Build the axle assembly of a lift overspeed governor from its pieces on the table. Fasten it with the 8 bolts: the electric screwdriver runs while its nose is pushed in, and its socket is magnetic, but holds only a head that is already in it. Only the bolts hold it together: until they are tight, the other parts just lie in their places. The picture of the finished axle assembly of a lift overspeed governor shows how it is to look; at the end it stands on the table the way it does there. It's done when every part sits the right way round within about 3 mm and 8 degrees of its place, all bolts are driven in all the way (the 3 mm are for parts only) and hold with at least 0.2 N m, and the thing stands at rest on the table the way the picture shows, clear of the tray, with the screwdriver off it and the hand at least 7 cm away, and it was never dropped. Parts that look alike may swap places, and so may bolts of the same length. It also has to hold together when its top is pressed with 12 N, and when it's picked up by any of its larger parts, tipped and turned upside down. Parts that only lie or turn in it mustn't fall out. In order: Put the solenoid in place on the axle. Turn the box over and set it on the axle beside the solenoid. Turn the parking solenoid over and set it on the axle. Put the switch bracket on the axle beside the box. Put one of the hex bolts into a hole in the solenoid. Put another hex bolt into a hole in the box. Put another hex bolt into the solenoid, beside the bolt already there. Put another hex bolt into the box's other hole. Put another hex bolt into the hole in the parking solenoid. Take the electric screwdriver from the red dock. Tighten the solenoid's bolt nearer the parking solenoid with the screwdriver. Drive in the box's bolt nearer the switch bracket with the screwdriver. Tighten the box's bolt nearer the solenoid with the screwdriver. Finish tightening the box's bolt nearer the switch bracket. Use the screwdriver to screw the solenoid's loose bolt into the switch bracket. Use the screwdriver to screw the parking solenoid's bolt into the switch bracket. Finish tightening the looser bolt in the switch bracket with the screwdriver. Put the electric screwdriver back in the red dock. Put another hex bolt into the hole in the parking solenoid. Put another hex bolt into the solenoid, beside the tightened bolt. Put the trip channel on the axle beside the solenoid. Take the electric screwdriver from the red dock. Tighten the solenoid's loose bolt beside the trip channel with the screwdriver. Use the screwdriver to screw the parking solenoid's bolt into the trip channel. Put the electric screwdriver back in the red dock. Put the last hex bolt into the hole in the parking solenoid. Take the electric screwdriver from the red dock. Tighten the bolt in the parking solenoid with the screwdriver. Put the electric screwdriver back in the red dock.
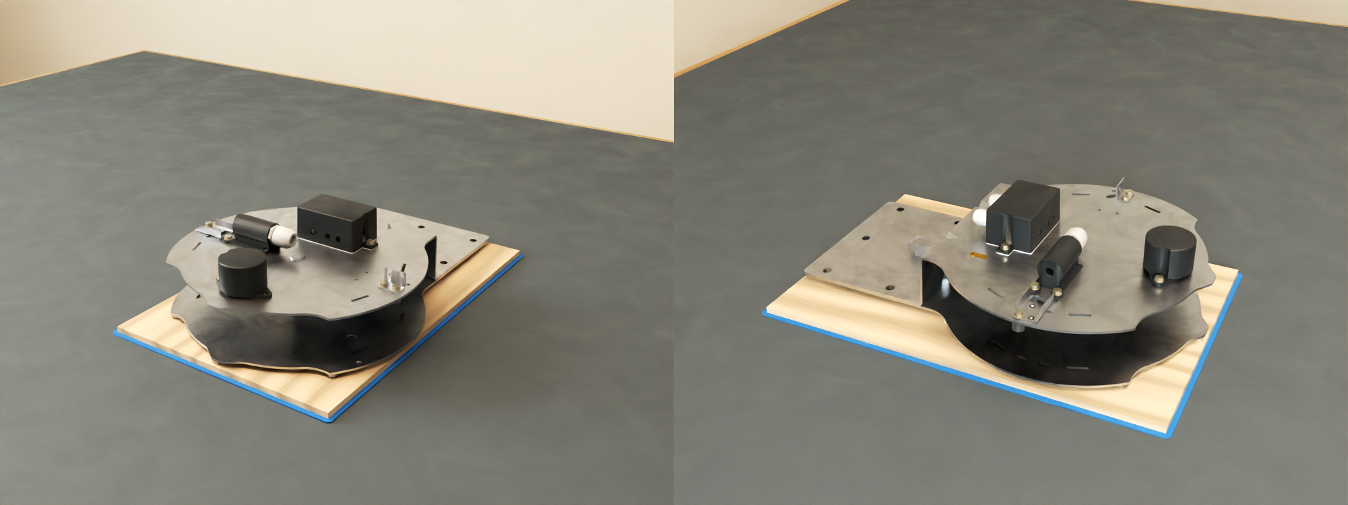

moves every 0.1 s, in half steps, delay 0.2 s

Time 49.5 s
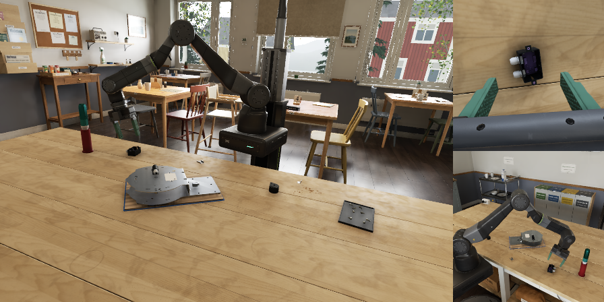C520 R395596550527596494594473478084e454483558

R498506501477436499500
R498504501477436499500
R500506500476436497500
R500506500474436498500
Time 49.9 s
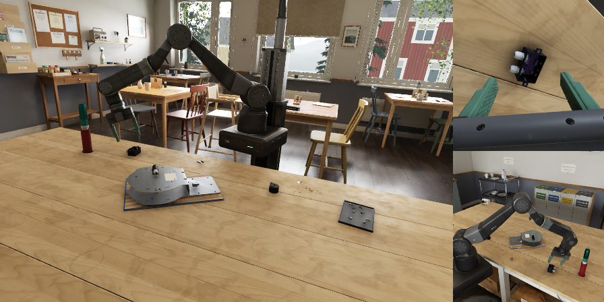C520 R395598550532595493591472529084e451486559

R499506503474436498500
R499506503474436498500
R500508500472438499500
R504512498472442499500
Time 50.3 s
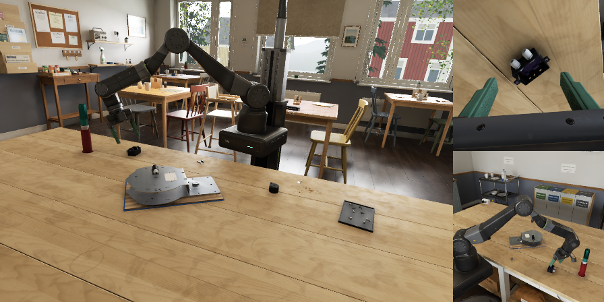C520 R394599550537593492565480573084e448491559

R506518499477452499500
R506522499484468500500
R508526498492484502500
R509526500496494502500
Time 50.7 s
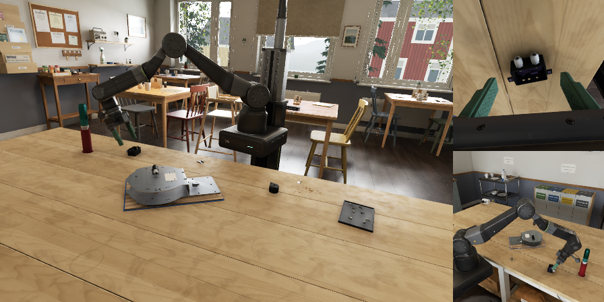C520 R394602549542590491529496596084e446495559

R509520500
R506514499
R504508500
hold
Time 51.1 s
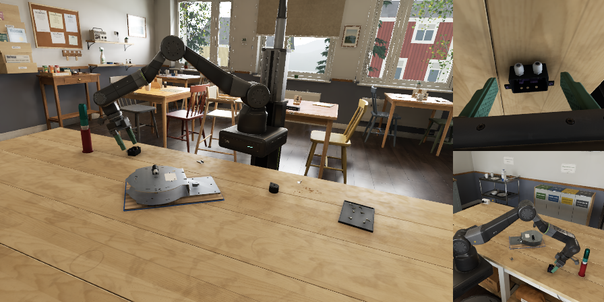C520 R396608549542590491521500598084e445497558

R503498501
hold
hold
hold
hold
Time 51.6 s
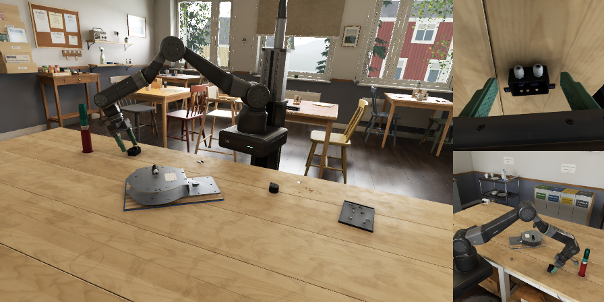C520 R396609549542590491522500598084e444498558

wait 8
R503500501
R504506500
R507512501
R511518499
R511520499
R509516500
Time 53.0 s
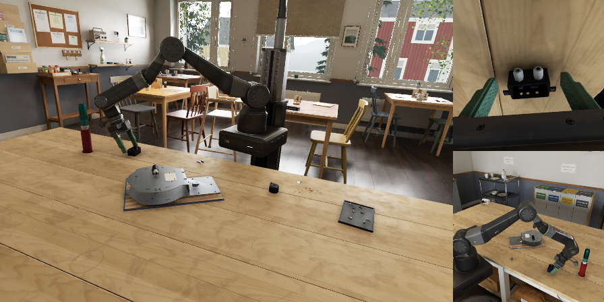C520 R397611549542590491522500598084e444499558

R506508499
R504502500
hold
hold
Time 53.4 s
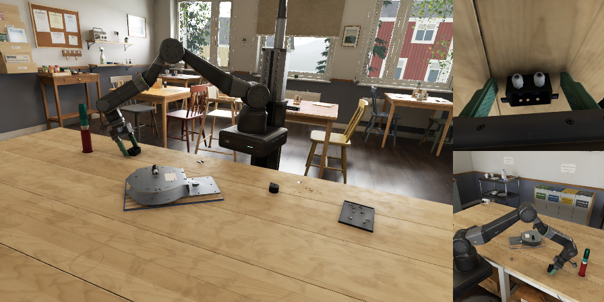C520 R398614549542590491522500598084e444500557

R503498501500500500460
R503498501500500500460
R503498501500500500460
hold
R500498500500500500460
R500498500500500500490
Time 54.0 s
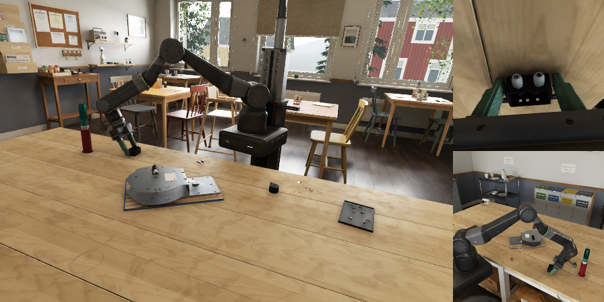C520 R398615549542590491522500598057e444500557

R503498501501500502490
R503498501501500502490
hold
hold
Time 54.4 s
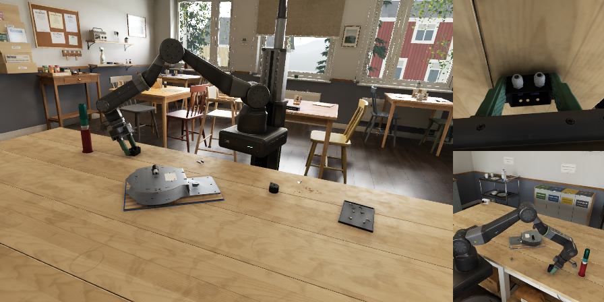C520 R398615549542590491522500598056e444500557

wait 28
R503494501
R503490501
R504482500
R504476500
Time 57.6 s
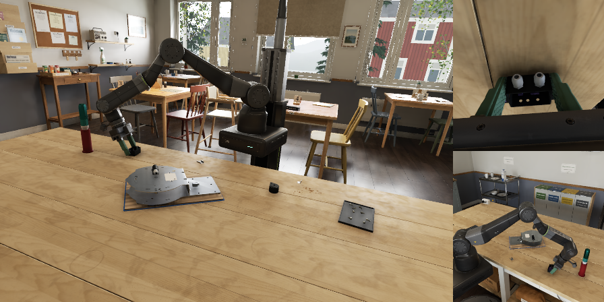C520 R398614549542590491522500598056e444500557

R505472497501508497500
R506470494506524494500
R509472491509540491500
R511476487513552486500
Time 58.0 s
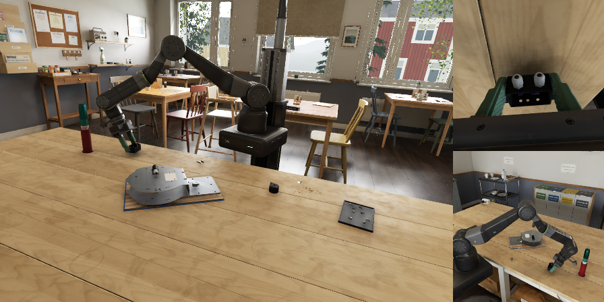C520 R398610548542590490524499597056e445497558

R513482486515560482500
R515486485517564481500
R515488485519564480500
R515488485518564479500
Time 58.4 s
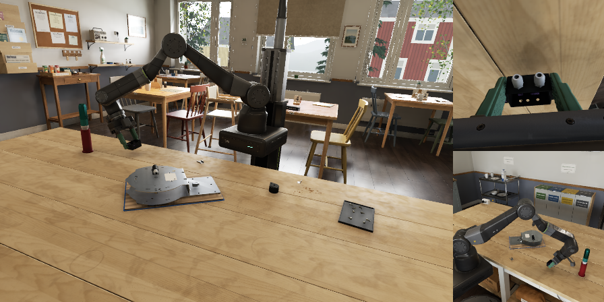C520 R400605546546587483556487582056e446495559

R515490485519564476500
R515490485518562474500
R513492486520562473500
R513492486520560471500
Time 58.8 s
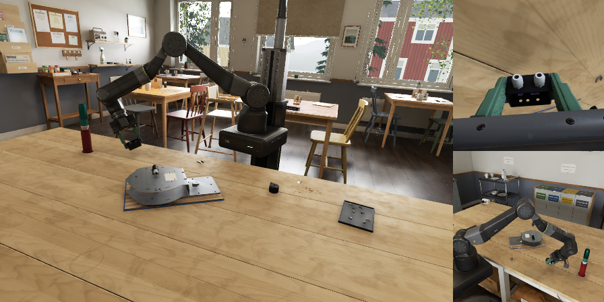C520 R403603543548583472583466543056e446494561

R513492486519560469500
R515492485519560469500
R515492485521558468500
R515492485520556466500
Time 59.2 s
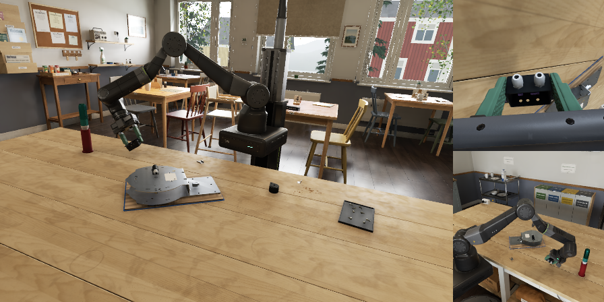C520 R405602539550578462583445498056e446493563

R513494486519556464500
R513494486521556463500
R512496484520554462500
R512496484519554460500
